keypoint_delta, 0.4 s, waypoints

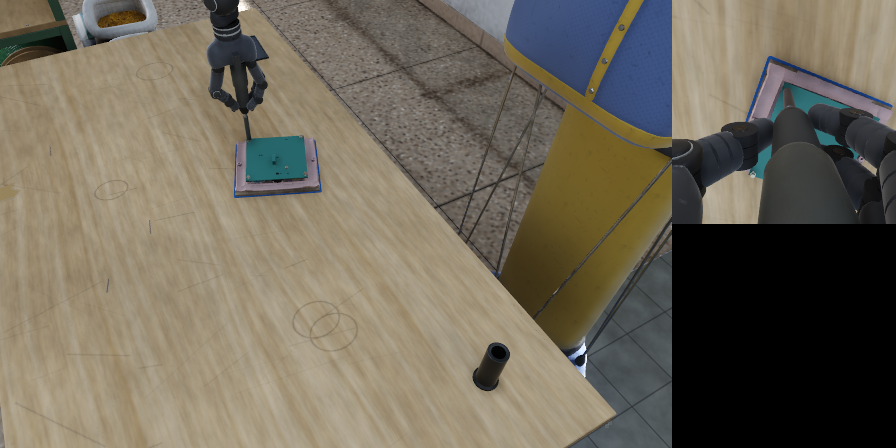R -225 770 1078, 3 100 1, 91 -3 40, 18, tips 0 -17 176, 15 27 178, -15 20 177. Base. Camera 1696, 1 75 66, 100 -1 0

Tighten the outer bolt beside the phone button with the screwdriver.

R538478472513500505485501493t500520491i500491498m500481492 B500500500
